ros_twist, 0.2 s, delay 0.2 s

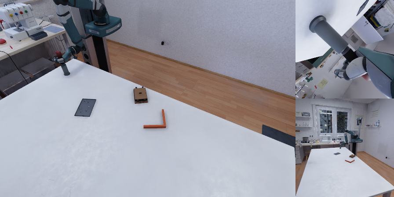R -8 -504 136, -65 -76 1, 76 -65 0, 1, tips 29 30 124, 21 42 100, 5 51 104. Base. Camera 1097 -1078 780, -32 62 -71, 88 48 2

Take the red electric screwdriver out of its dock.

twist: {linear: {x: 0.000, y: 0.000, z: 0.000}, angular: {x: 0.00, y: 0.00, z: 0.00}}
gripper: {position: 0.000}
thumb: {thumb_x: -0.002, thumb_y: -0.001, thumb_z: -0.003}
index: {index_x: 0.000, index_y: 0.014, index_z: -0.017}
middle: {middle_x: -0.001, middle_y: -0.002, middle_z: 0.000}
cmd_vel: {linear: {x: 0.000, y: 0.000}, angular: {z: 0.00}}
